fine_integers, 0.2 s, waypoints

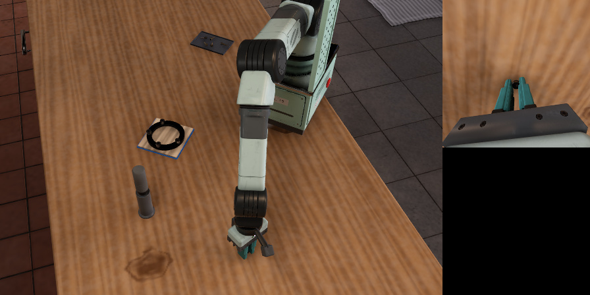R -110 556 783, 0 1 -100, 40 92 1, 15. Camera -339 1163 1928, 30 -59 -75, -89 -45 0
-10986,55561,78263,-6338,-30762,-90,1525

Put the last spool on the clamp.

-9862,54641,80709,-7006,-30620,-95,937
